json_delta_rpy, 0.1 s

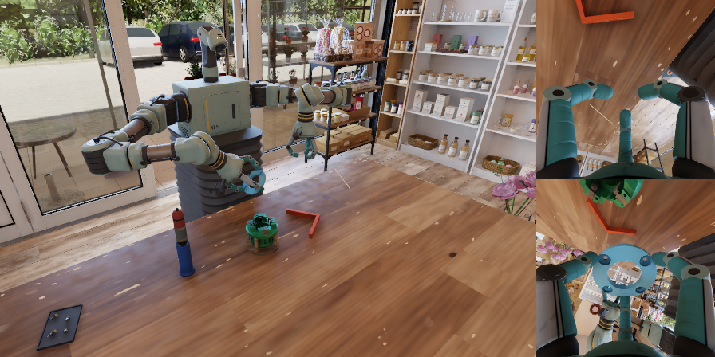R 456 -92 962, 4 74 -67, -100 8 3, 83, tips 0 -52 146, 42 24 146, -42 24 146. L 398 188 960, 0 0 -100, -53 -85 0, 39, tips 0 27 132, 24 -14 133, -24 -14 133. Base. Camera 1253 -606 1460, -72 52 -46, 59 81 -1

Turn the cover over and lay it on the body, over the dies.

{"right": {"position": {"x": 3.6, "y": -0.7, "z": -2.9}, "rotation": {"roll": -2.3, "pitch": -3.2, "yaw": 3.6}, "grip": 0.48}, "left": {"grip": 0.28}}
